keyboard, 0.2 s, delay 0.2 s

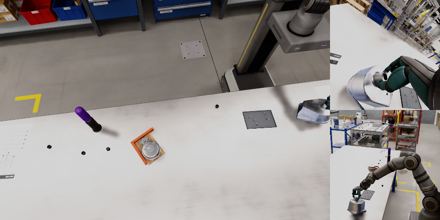R 706 746 398, 13 99 -5, -34 0 -94, 12, tips 14 23 104, 12 57 105, 5 38 53. Base. Camera 870, -4 89 46, 100 4 0

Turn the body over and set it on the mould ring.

> a14 r3 w5 k3 l7 x12
